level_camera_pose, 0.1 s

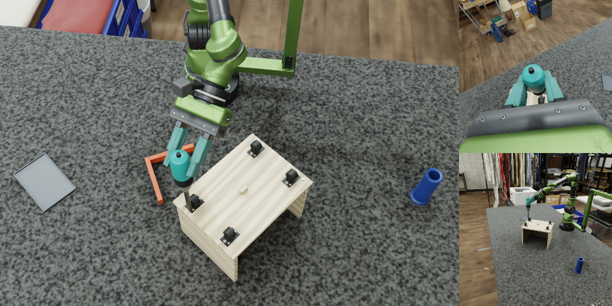R -95 763 450, -38 58 -72, -88 1 47, 37. Camera 1108, -1 85 53, 100 1 0
R476691363462558428412501547037

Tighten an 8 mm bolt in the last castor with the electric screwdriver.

R476692362462558428412501547027
